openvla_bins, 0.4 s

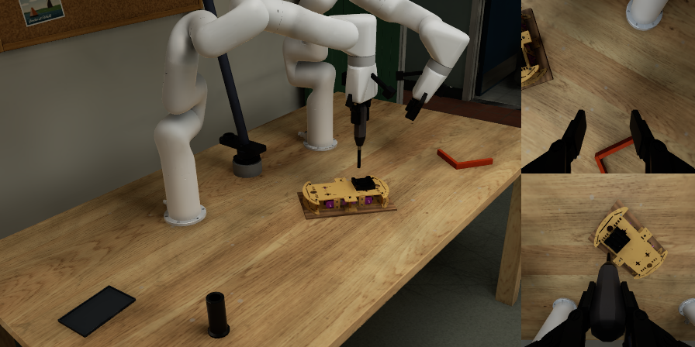R 290 -174 1602, 6 89 44, -68 36 -64, 33. L 496 -208 1800, -38 78 49, 23 -43 87, 60. Camera 815, -6 -90 -44

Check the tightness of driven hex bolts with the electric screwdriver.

156 133 132 128 133 131 0 128 128 128 128 128 128 171
